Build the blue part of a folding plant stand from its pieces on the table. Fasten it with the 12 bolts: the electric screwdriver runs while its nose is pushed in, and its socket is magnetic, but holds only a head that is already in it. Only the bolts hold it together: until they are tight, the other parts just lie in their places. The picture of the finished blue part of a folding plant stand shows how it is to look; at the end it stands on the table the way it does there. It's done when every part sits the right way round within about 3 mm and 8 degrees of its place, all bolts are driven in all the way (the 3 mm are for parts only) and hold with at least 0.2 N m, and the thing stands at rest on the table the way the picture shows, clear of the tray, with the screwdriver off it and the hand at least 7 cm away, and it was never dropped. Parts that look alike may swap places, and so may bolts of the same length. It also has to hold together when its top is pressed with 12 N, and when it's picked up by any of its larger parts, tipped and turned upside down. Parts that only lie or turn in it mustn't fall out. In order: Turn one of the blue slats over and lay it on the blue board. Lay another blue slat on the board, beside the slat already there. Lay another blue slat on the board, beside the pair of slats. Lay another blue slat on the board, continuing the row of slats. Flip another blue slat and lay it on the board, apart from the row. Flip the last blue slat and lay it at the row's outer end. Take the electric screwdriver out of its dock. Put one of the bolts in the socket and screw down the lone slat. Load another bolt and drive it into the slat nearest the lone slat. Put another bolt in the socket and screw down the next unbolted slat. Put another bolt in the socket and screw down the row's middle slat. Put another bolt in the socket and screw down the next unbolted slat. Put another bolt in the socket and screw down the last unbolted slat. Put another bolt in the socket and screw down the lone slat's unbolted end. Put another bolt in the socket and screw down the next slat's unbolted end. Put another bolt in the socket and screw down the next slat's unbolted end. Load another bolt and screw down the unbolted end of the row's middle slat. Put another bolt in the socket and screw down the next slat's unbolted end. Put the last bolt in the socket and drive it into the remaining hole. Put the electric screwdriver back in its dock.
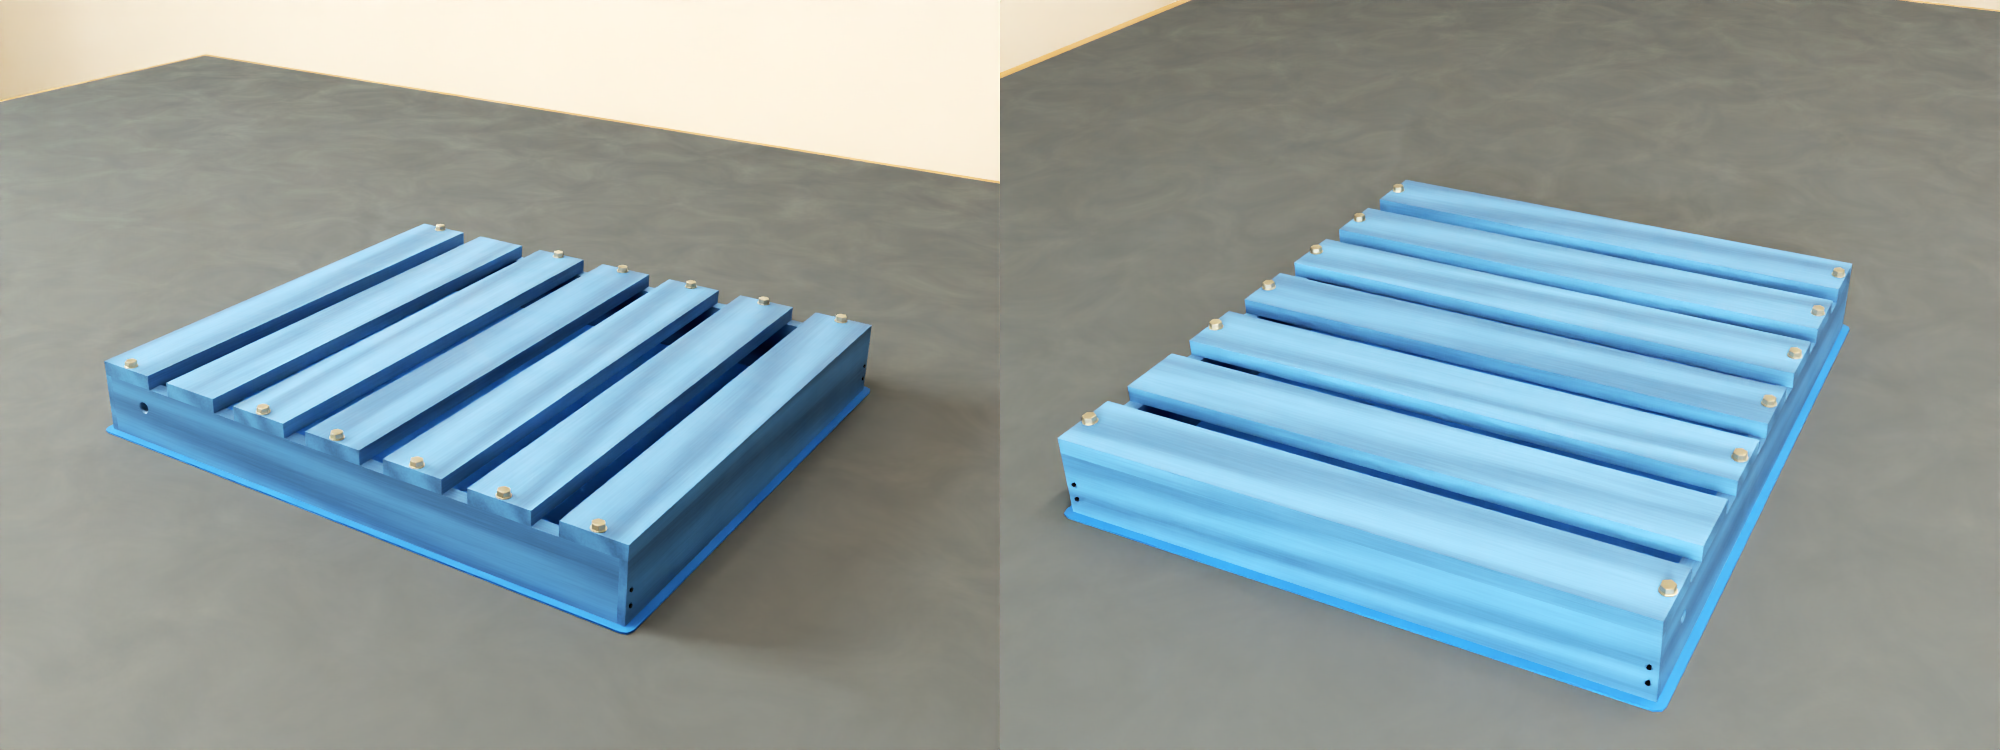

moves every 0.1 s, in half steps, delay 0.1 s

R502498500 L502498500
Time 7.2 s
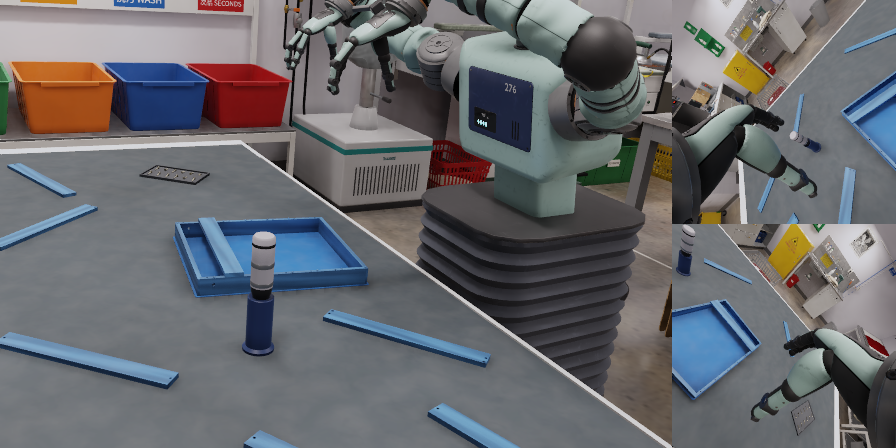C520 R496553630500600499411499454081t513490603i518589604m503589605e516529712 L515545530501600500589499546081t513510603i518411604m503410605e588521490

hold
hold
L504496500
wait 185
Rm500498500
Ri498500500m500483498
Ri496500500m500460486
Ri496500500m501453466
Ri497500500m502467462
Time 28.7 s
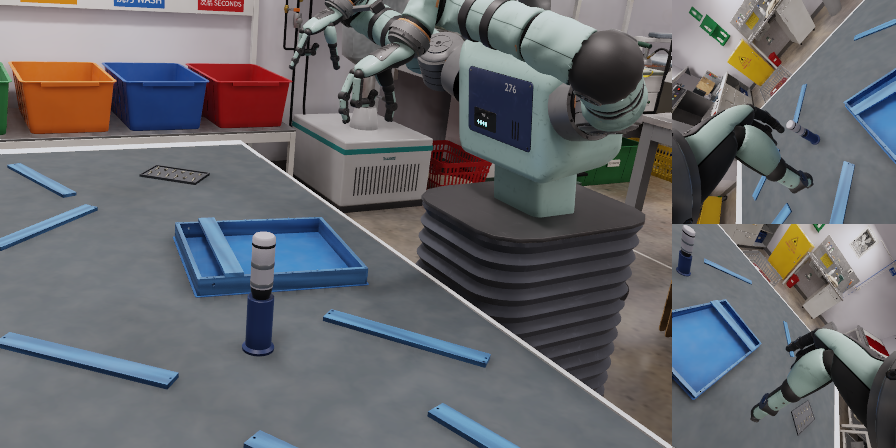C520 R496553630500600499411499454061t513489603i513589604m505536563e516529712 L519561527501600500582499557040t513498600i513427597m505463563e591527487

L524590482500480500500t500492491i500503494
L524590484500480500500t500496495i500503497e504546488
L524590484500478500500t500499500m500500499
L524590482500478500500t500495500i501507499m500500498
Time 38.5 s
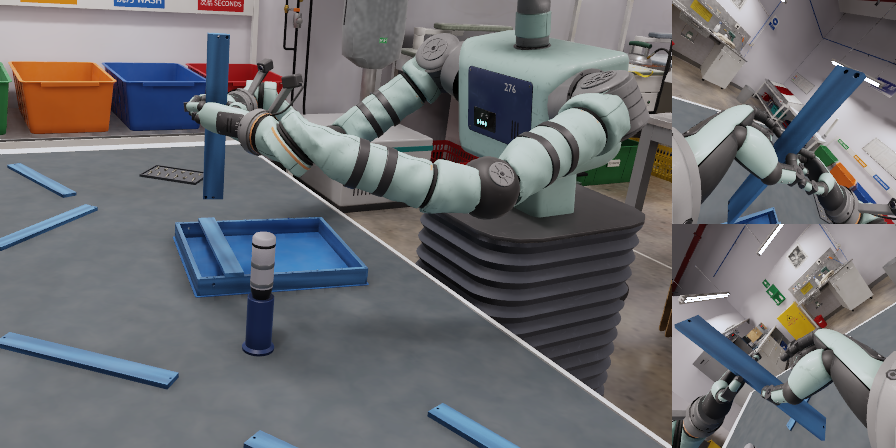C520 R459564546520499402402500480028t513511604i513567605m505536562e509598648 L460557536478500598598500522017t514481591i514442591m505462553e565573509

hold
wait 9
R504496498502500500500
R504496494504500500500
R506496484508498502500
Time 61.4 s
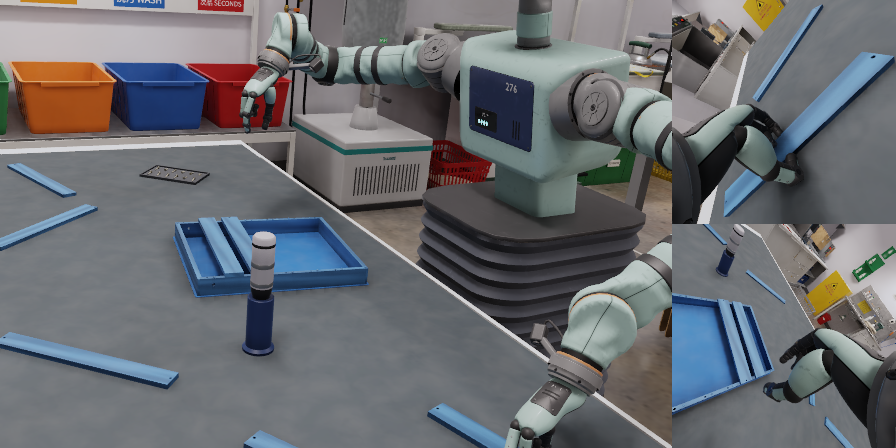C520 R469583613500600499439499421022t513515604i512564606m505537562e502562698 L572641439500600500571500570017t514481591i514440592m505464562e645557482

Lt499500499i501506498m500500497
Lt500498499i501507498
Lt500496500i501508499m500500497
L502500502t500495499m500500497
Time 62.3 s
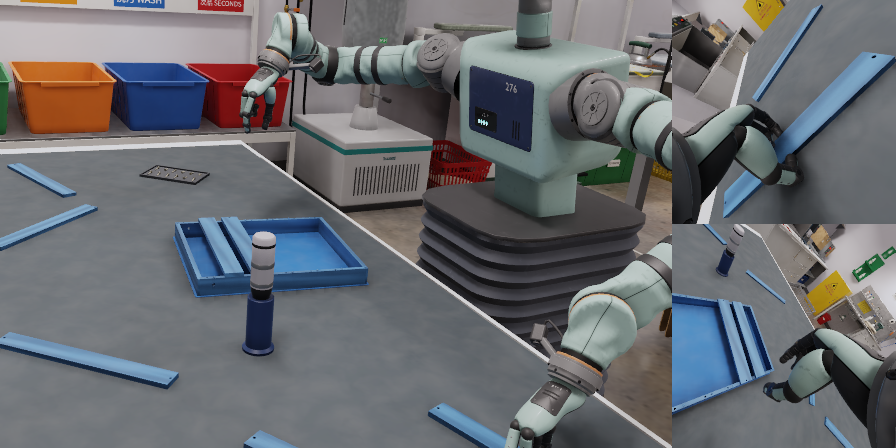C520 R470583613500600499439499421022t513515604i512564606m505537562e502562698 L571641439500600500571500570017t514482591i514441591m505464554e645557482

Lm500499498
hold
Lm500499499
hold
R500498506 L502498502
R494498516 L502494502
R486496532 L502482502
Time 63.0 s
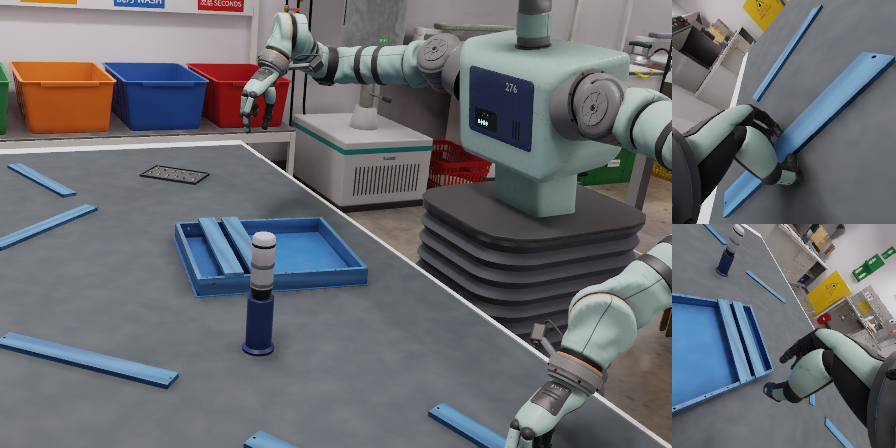C520 R469583614500600499439499421022t513515604i512564606m505537562e503562699 L571641439500600500571500570017t514482591i514442591m505462553e645557482

R478496552 L502466502
R467496570 L502454502
R461498584 L502450504
R461500584e532496538 L496452512500502500500
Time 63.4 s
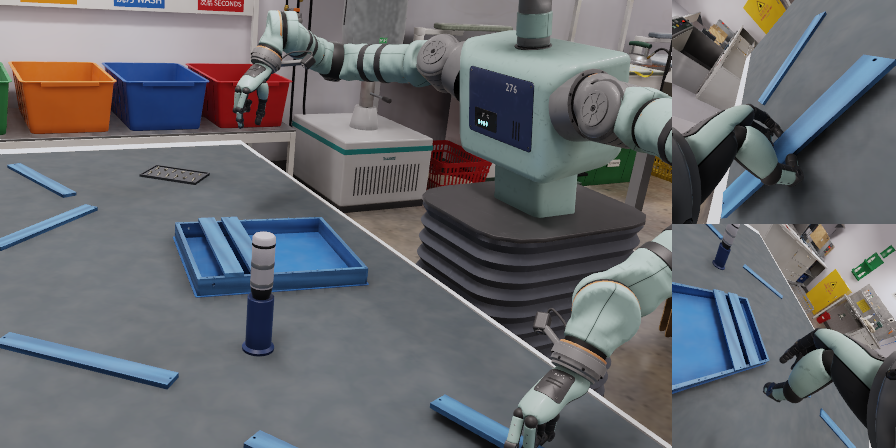C520 R462583628500600498439499421022t513515604i512564606m505537562e509559709 L572633439500600500571500570017t514482591i514442592m505462553e646550482

R467500576500500500500 L488458524
R476498558 L476468540500504500500
R484498538 L464478558500506500500
R492498522 L455486572500506500500
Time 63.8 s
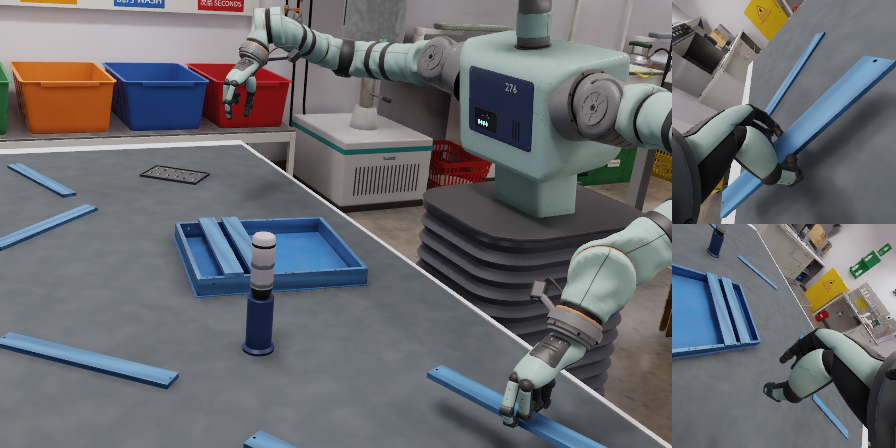C520 R456583640500600498439498420022t513515604i512564606m505537562e514559714 L567626445500600500573500568017t514482591i514442592m505462553e646546483

R498498510 L449492580500506500500
L447494584500508502500
L447496586500508502500
L445496584500508502500t501495498
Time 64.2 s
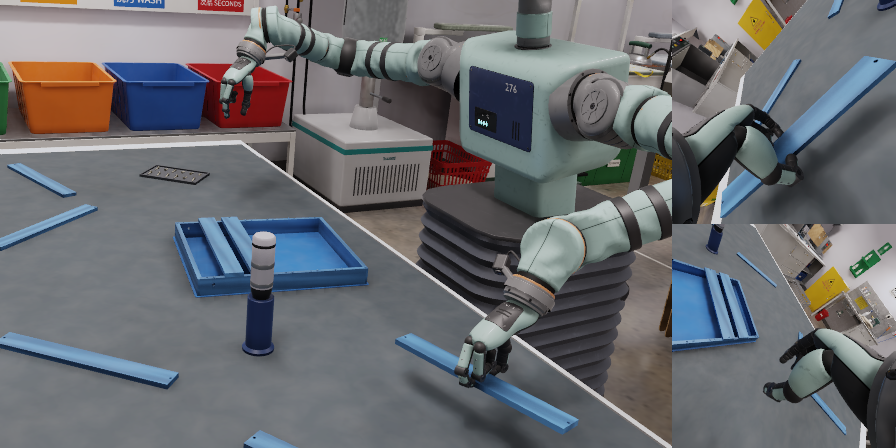C520 R455583642500600498439499420022t513515604i512564606m505537562e514559714 L556625463500600499577501564017t513482591i514442592m505462553e643553481

L445496584500508502500e460546494
L447496584500508502500
L449496584502508500500
L449494584502508500500
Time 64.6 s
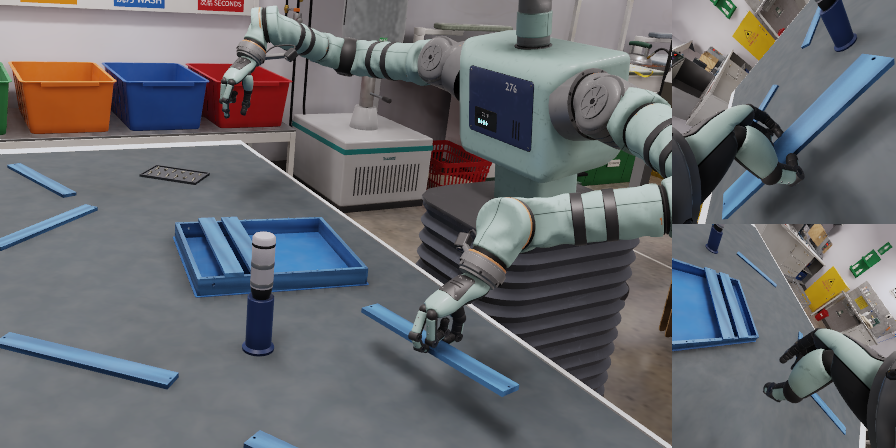C520 R455583642500600498439499421022t513515604i512564606m505537562e514558714 L544625482499600499580502560017t514482591i514442592m505462553e634564481

L449494586500508502500
L449494586498508502500
L447494584500508502500
L447494584500508502500
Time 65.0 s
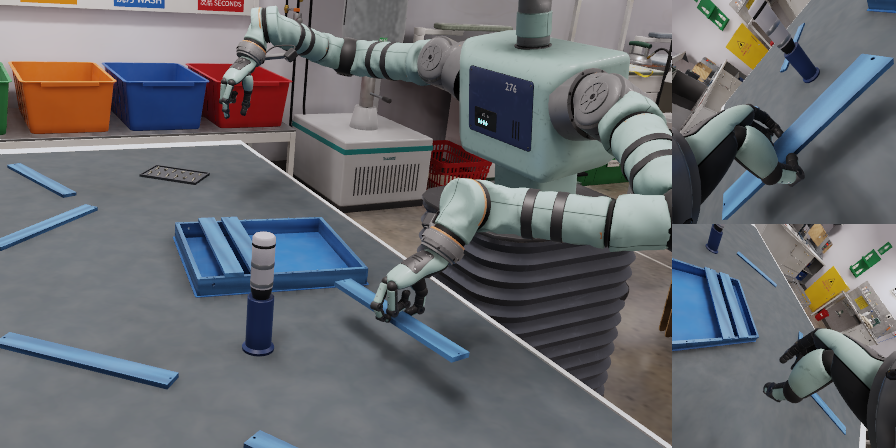C520 R455583642500600498439499421022t513515604i512564606m505537562e514558714 L532624500498600499584503555017t514482591i514442592m505462553e619575483

L447494584500508502500
L447494584500508502500
L449494582500508502500t499495498e418530531
L449494584500508502500
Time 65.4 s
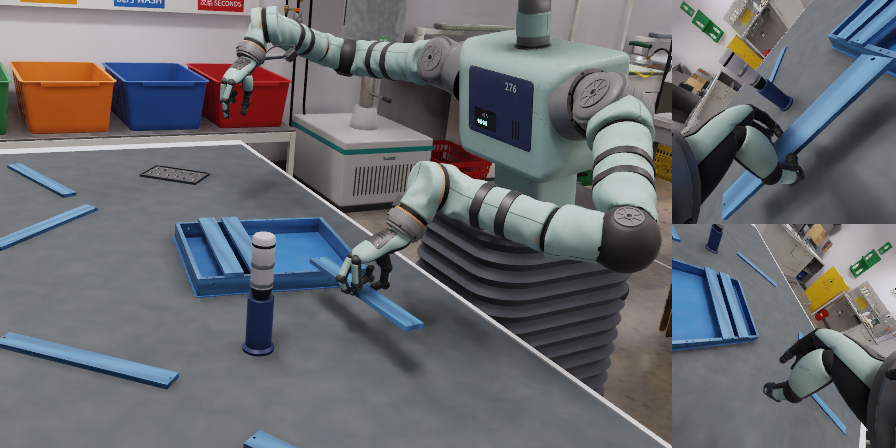C520 R455583642500600498439499421022t513515604i512564606m505537562e514558714 L519624519497600499587503550017t514482591i514442592m505462553e602584489

L449494584500508502500
L449494584500508502500t500495498
L449494584500508502500
L449494582500508502500e428506555
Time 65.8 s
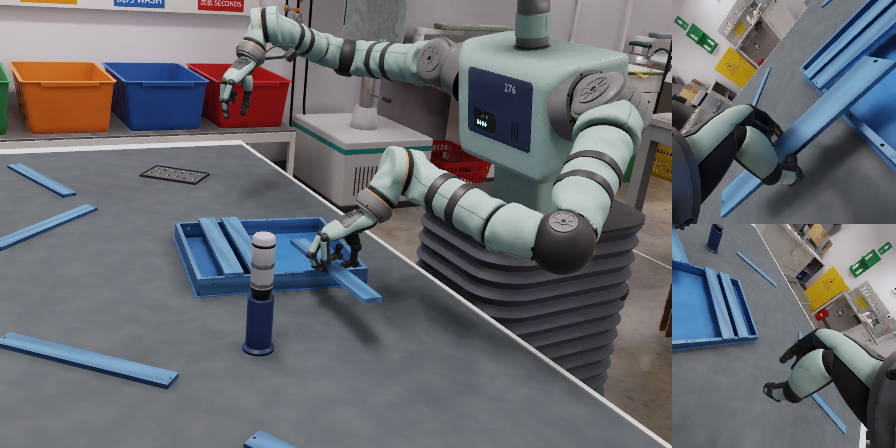C520 R455583642500600498439499421022t513515604i512564606m505537562e514558714 L507623538496600499589504544017t514482591i514442592m505462553e585589500

L449492582500508502500
L449492582500508502500
L449494582500506502500
L449496582500506502500e440490568
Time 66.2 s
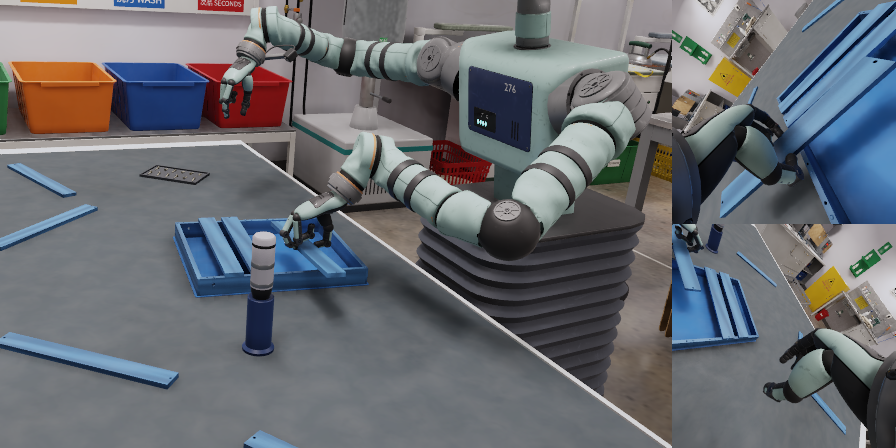C520 R455583642500600498439499421022t513515604i512564606m505537562e514558714 L495622557496600498592505539017t514482591i514442592m505462553e570589514

L449494582500508504500
L453498574500508504500
L462504562500506502500
L474512544502504502500
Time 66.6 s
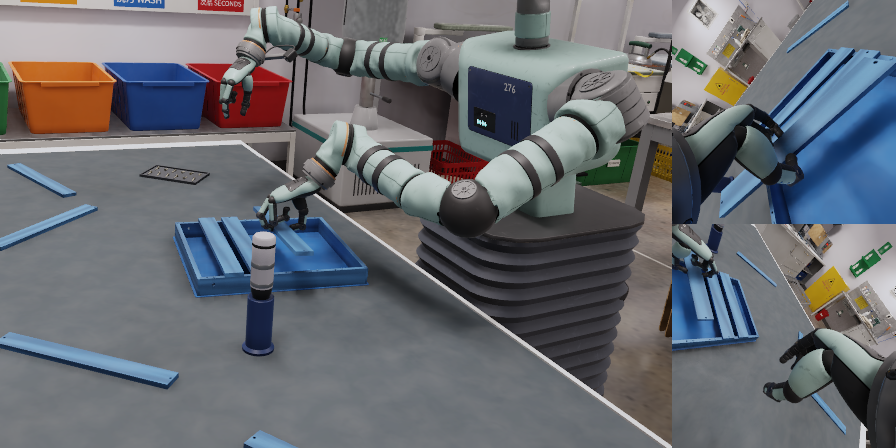C520 R455583642500600498439499421022t513515604i512564606m505537562e514558714 L484623574495600497594506534017t514481591i514442592m505462553e559587529

L486518524
L494518508
L500514502500502502500
L502508500
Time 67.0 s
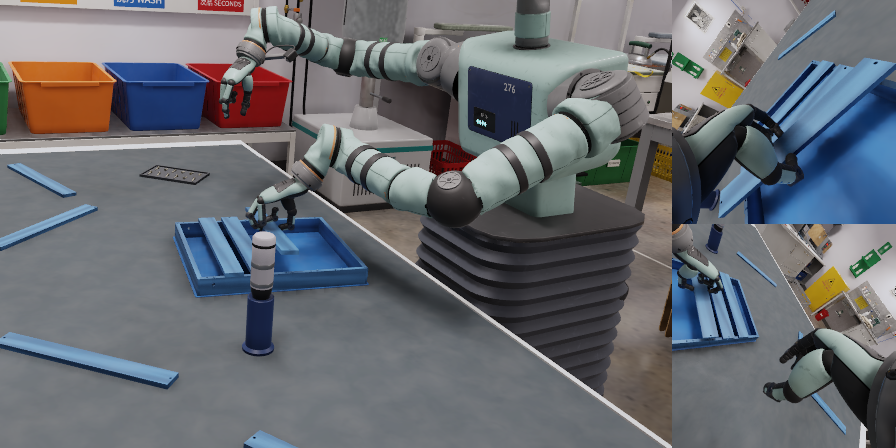C520 R455583642500600498439499421022t513515604i512564606m505537562e514558714 L481627579494600498594506533017t514481591i514442592m505462553e558587533

hold
hold
hold
hold
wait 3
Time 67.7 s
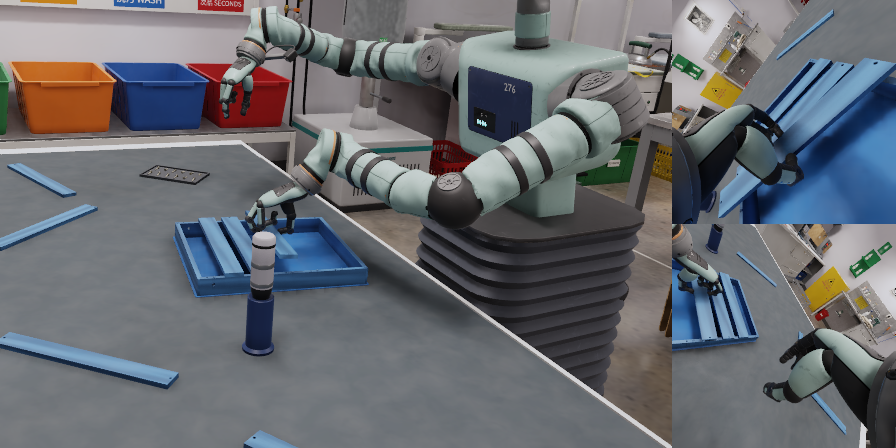C520 R455583642500600498439499421022t513515604i512564606m505537562e514558714 L480628579494600498594506532017t514481591i514442592m505462553e558587533

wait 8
L502498498
L502500496504498502500
L502504496506498502500
L502508494506500504500e504500490
L502512494506500504500
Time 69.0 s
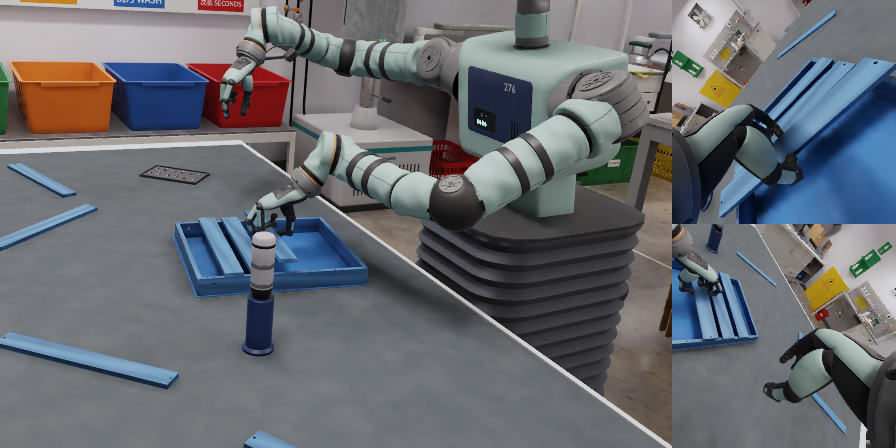C520 R455583642500600498439499421022t513515604i512564606m505537562e514558714 L480629579492600501594507533017t514481591i514442592m505462553e559588531

L502510496
L502508498502500500500
L502504500
L502502500
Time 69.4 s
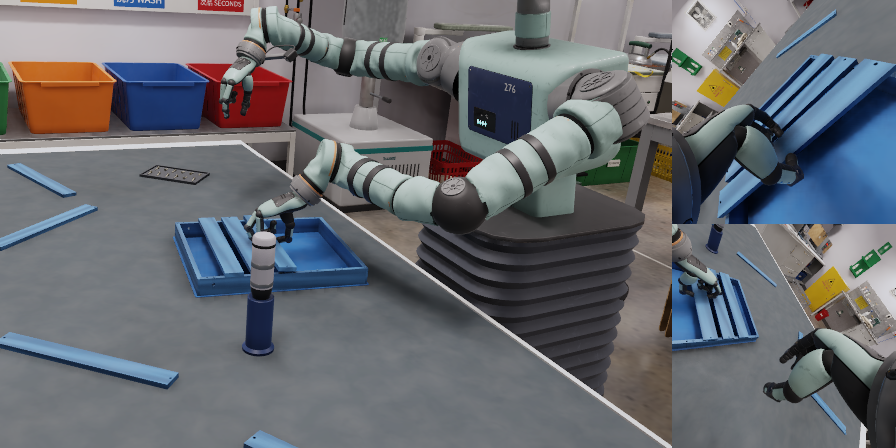C520 R455583642500600498439499421022t513515604i512564606m505537562e514558714 L480632578492600503594507533017t514481591i514442592m505462553e560589531

hold
L504498498
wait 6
L502498500
hold
L500500498
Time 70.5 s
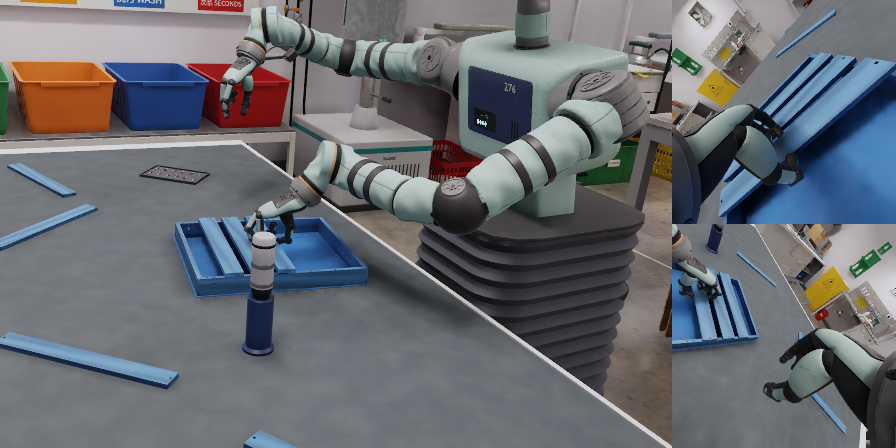C520 R455583642500600498439499421022t513515604i512564606m505537562e514558714 L480632578492600503594507533017t514481591i514442592m505462553e560589531

hold
Lt500494498i501509497
L502498500
hold
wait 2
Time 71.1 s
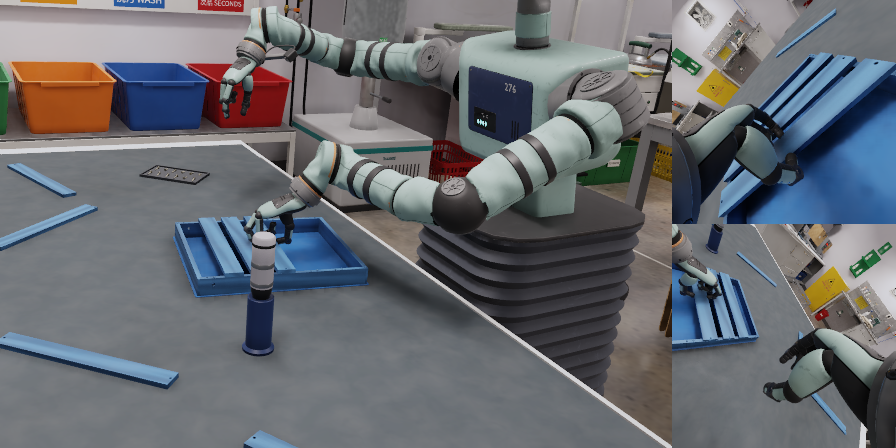C520 R455583642500600498439499421022t513515604i512563606m505537562e514558714 L480632578492600503594507533016t514481591i514442592m505462553e560589531

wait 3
Lt500495498i501508497
Lt500498499i500503499
Lt500501500i500499500
hold
Lt500503500i500498500
Lt500503500i500496500
Li499495500m500500501
Li499494500
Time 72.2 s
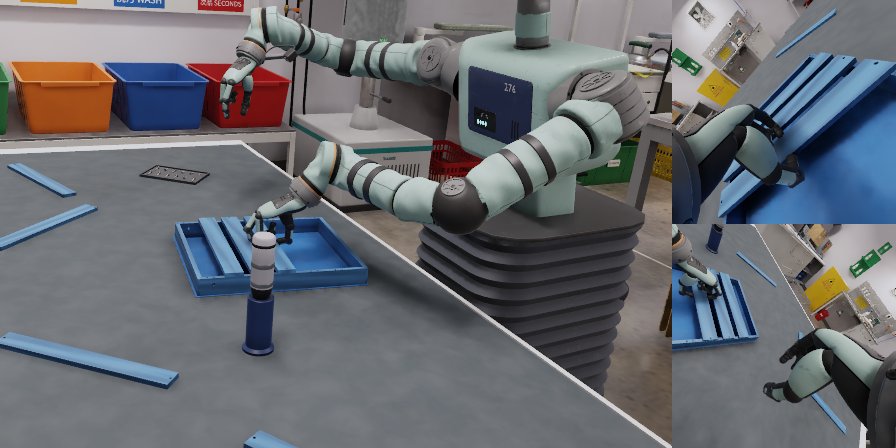C520 R455583642500600498439499421022t513515604i512563606m505537562e514558714 L480632578492600503594507533020t514484591i514441591m505462553e560589531

Li499494500
Li499495501
hold
Li499496501
hold
L502496498i499496501
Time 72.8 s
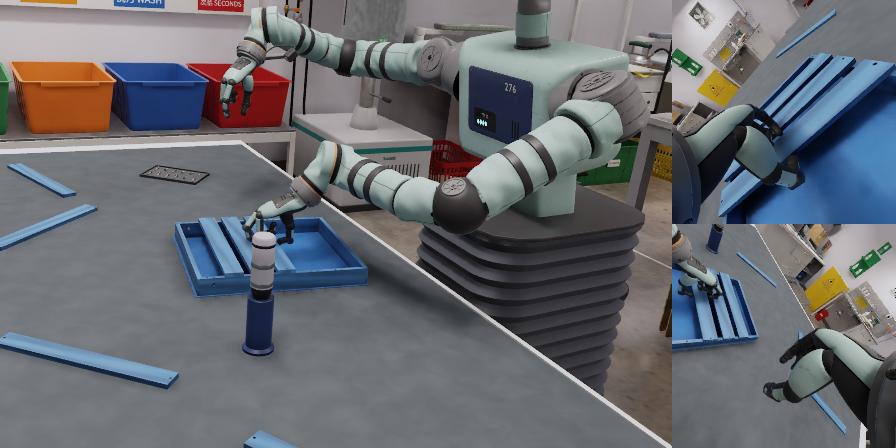C520 R455583642500600498439499421022t513515604i512563606m505537562e514558714 L480632579491600503594507533022t514484591i514437591m505462554e560589531

L502490498
L502486498
L502480498i500499501
L502472500i500502500m500501504
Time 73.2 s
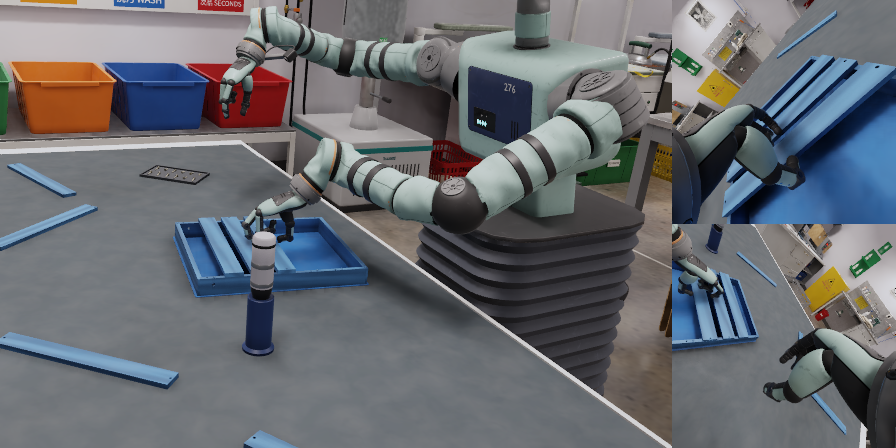C520 R455583642500600498439499421022t513515604i512563606m505537562e514558714 L480630578492600503594507533024t514485591i513433592m505462554e560588531

L504466500i501503499m500500505
L504474500i501503499m500500505
Lm500500505
Lt500499500i500501500
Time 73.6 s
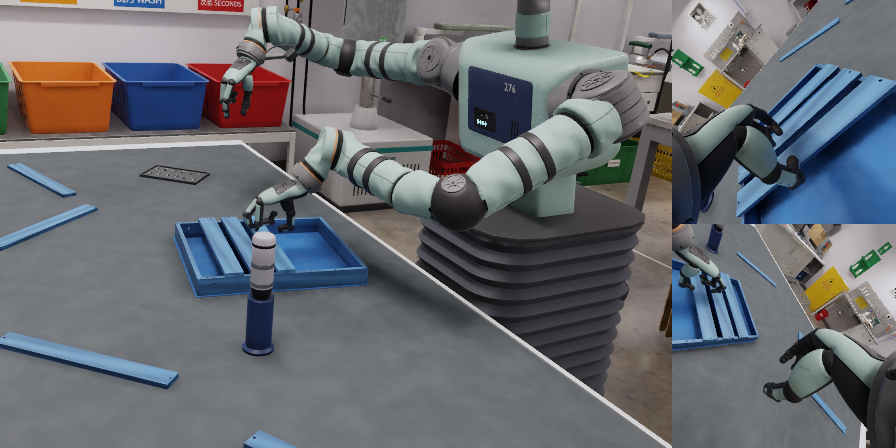C520 R455583642500600498439499421022t513515604i512563606m505537562e514558714 L480625578492600503594507533022t514485591i514437592m505463560e559587530

hold
Lm500500501
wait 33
R504496492 L506492492
R506494480 L512488484
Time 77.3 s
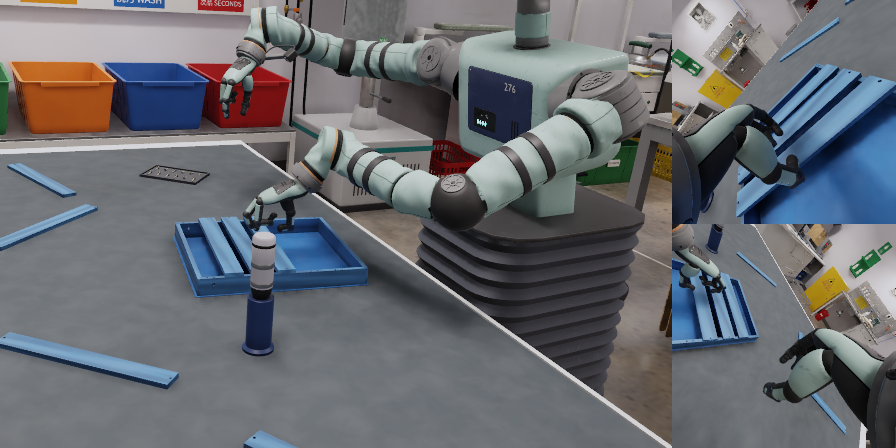C520 R455583642500600498439499421022t513515604i512563606m505537562e514558714 L480625578492600503594507533021t514484591i514437592m505463562e559587530

R512494458 L518480468500502500500e510492466
R518496436 L526472448500506498500
R523496416 L534464434500508498500
R525496404e454522440 L541458424498508498500
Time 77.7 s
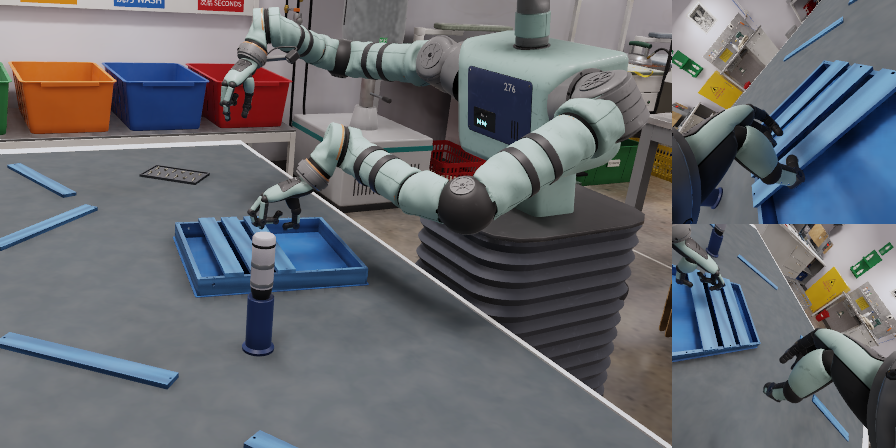C520 R458583631500600499439499421022t513515604i512563606m505537562e508560707 L485621570492600503595506531021t514484591i514437592m505463562e564586519

R525496408 L543456418498508496500
R525496418 L545456418498508496500
R518496440 L545454420498508496500e548466432
R512496462 L543454422498508496500
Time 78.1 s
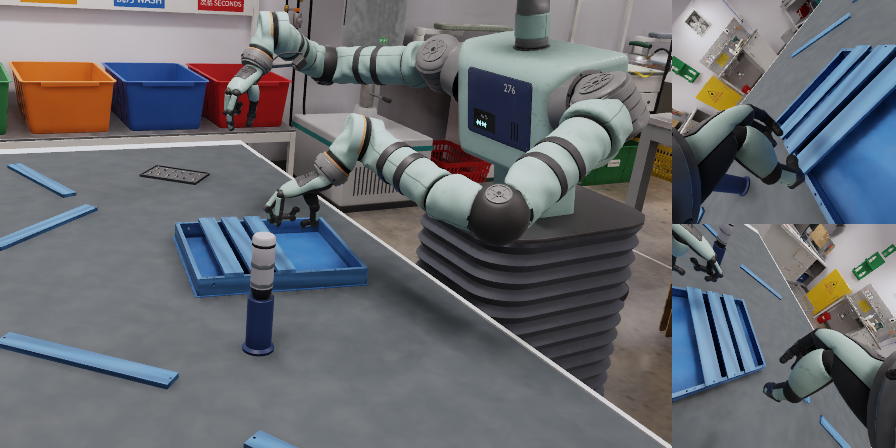C520 R462583612500600499439499421022t513515604i512563606m505537562e500563695 L494612552494600502597505525021t514484591i514437592m505463562e574581502

R508496480 L543454422500508496500
L543456420500508496500
L543456418498508496500
L543456418498508496500
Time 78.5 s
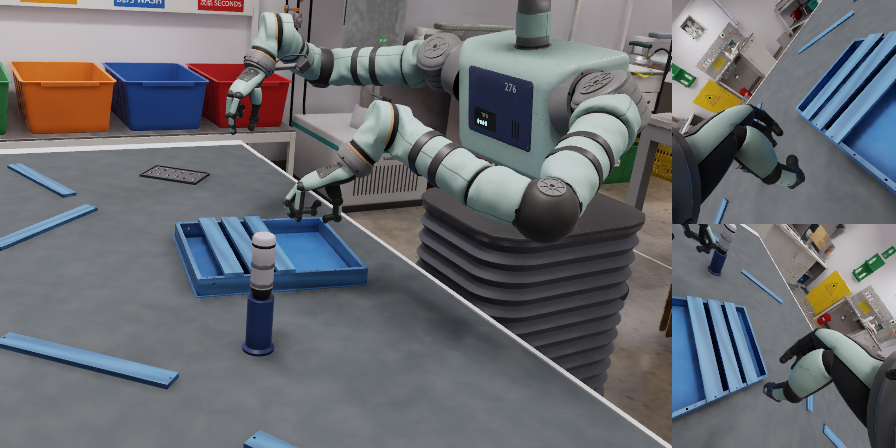C520 R463583608500600498439499421022t513515604i512563606m505537562e499563693 L503602534496600502598503518021t514484591i514437592m505463562e587573490

L543456418500508496500
L543456418498508496500
L543456420498508496500
L543456420500508498500
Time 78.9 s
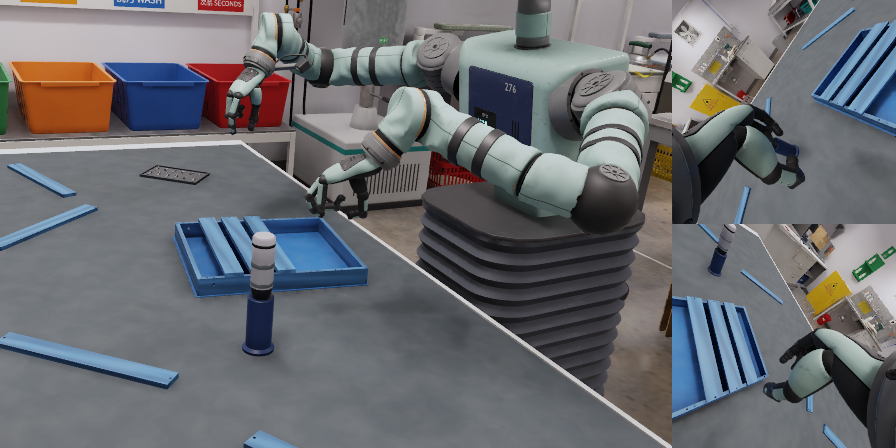C520 R463583608500600498439499421022t513515604i512563606m505537562e499563693 L512593516499600501599501512021t514484591i514437592m505463562e602564482

L539460426498508498500
L534464436498506496500
L526472452500504498500
L518480470
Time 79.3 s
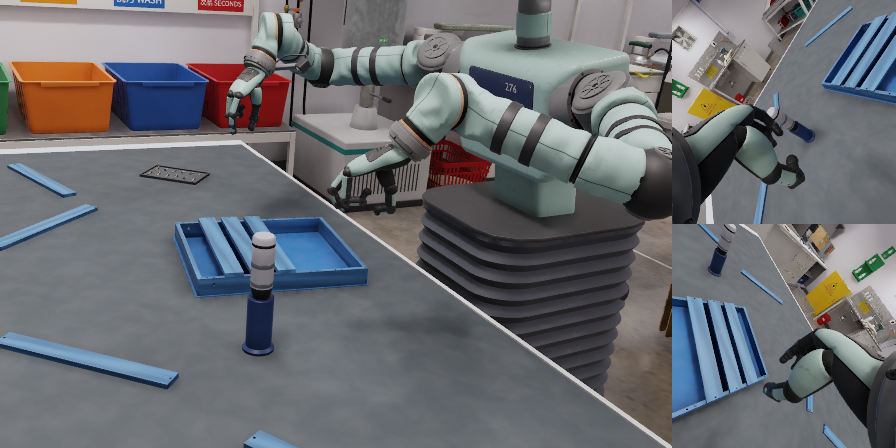C520 R463583608500600498439499421022t513515604i512563606m505537562e499563693 L521585500500600501600500506021t514484591i514437592m505463562e613557479

L510488486500502498500
L504494496
hold
hold
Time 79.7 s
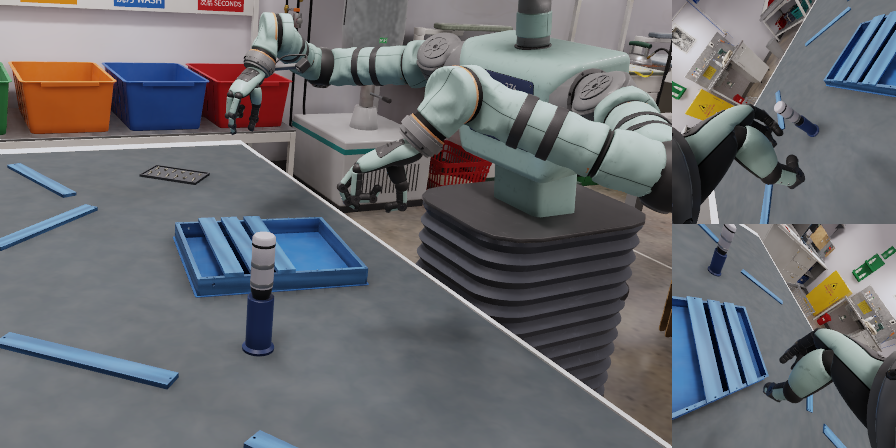C520 R463583608500600498439499421022t513515604i512563606m505537562e499563693 L522584498501600501600499505021t514484591i514437592m505463562e615556479

hold
B499503500
B494513500
B488526500
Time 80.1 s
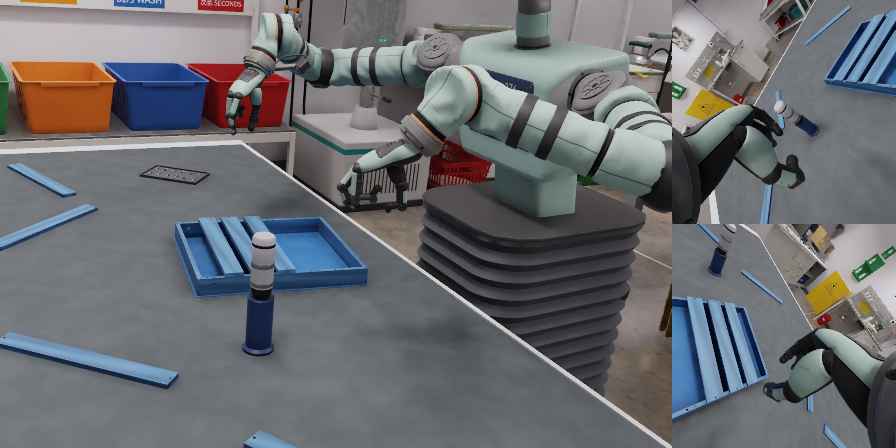C520 R464584607501600498439499421022t513515604i512563606m505537562e501563691 L523584497502600500600498505021t514484591i514437592m505463562e617556477

L512498492500500502500 B484536500
L514498490 B483538500
B486531500
B493516500
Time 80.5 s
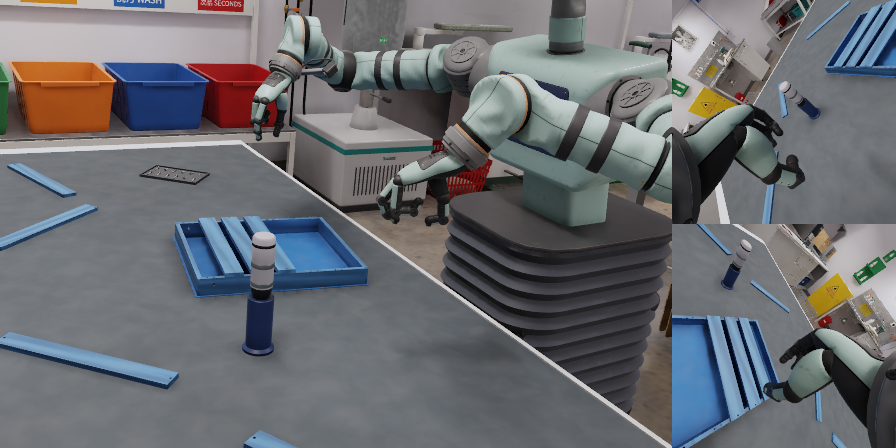C520 R480582595499600499439499420022t513515604i512563606m505537562e514563681 L539584484500600501600500505021t514484591i514437592m505463562e630556467

hold
hold
hold
hold
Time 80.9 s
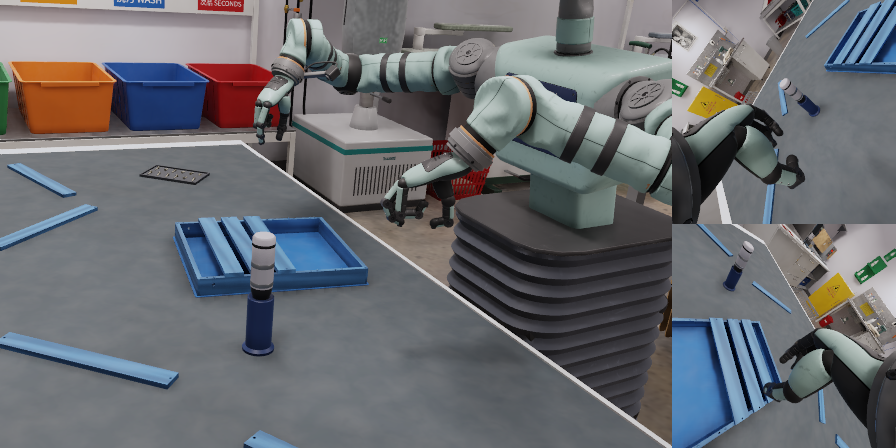C520 R477584597501600498439499421022t513515604i512563606m505537562e515563680 L536584486501600500600499505021t514484591i514437592m505463562e630556466

hold
hold
hold
hold
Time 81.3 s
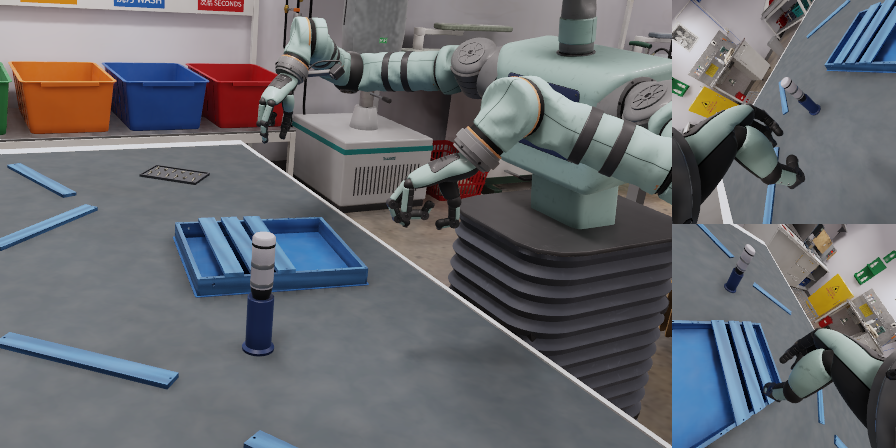C520 R479583595500600498439499421022t513515604i512563606m505537562e515563680 L538584485501600500600499505021t514484591i514437592m505463562e631556466

hold
hold
hold
hold
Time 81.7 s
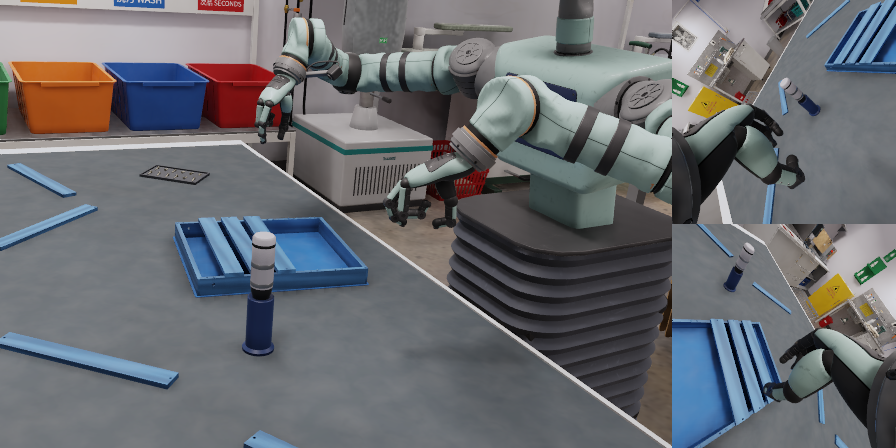C520 R479583596500600498439499421022t513515604i512563606m505537562e515563680 L538584485501600500600499505021t514484591i514437592m505463562e631556466

hold
hold
hold
R502506500e496496500 L502506500
R502522500e494496506 L500522500e496510494
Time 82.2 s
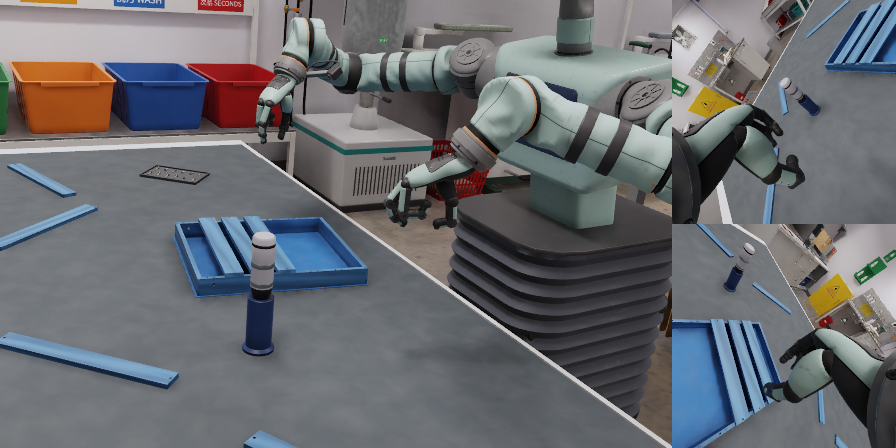C520 R479584596500600498439499421022t513515604i512563606m505537562e515562681 L537585485501600500600499505021t514484591i514437592m505463562e631557466

R500540500500500498500e490508508 L500540500500500498500
R498550500e486522508 L500548500e494532488
R498552500e484530508 L500552500e496536486
R502546502e484530506 L502546500e496538486
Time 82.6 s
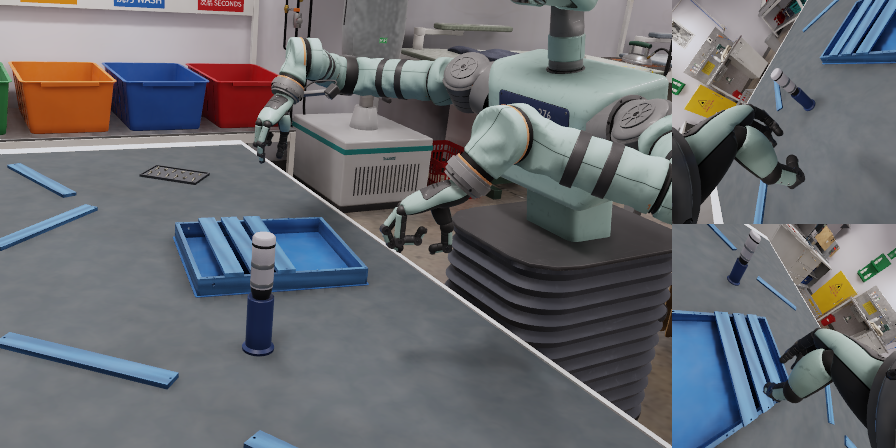C520 R478596595501600499439500421022t513515604i512563606m505537562e513566683 L537596485502600500600498505021t514484591i514437592m505463562e630563464

R506536502e486526506 L504536502e496534488
R506518502500500502500 L506520504500500502500
R504500504 L506502502
Re496494502 L506492502
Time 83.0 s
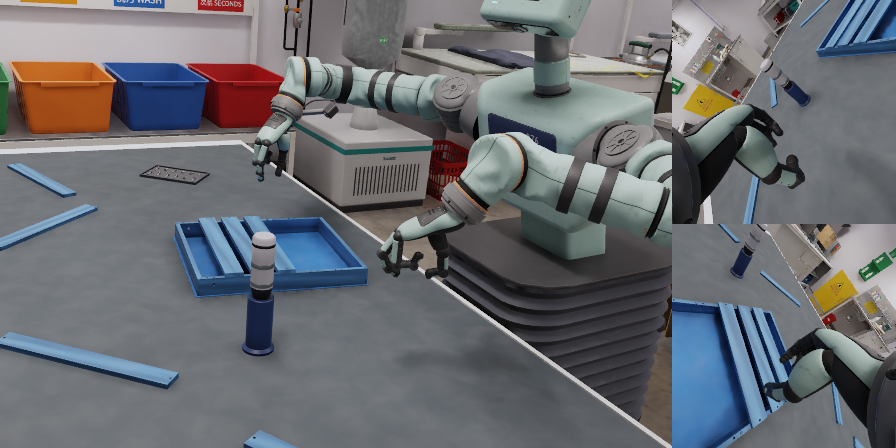C520 R479600596500600499439499421022t513515604i512563606m505537562e512569684 L538601485501600500600499505021t514484591i514437592m505463562e631567463

Le494504496
hold
hold
hold
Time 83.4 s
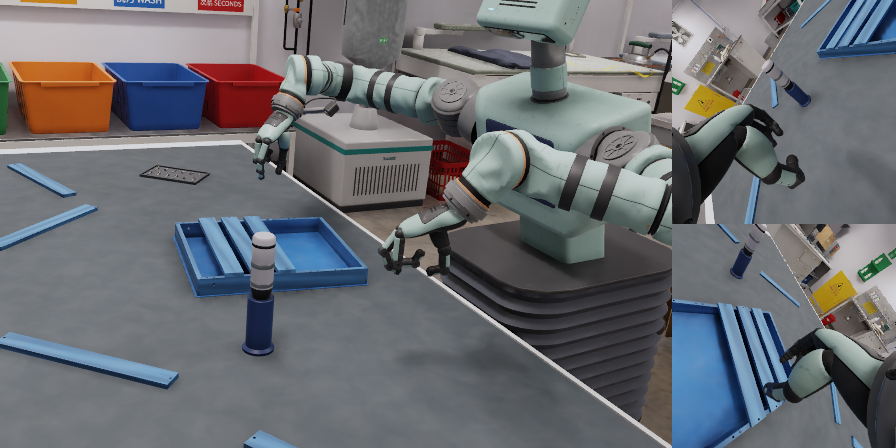C520 R479601596500600499439499421022t513515604i512563606m505537562e511568685 L537601485501600500600499505021t514484591i514437592m505463562e631567462

hold
L502498500
L498502492500496500500
L494506484500492500500t500502500i500499500
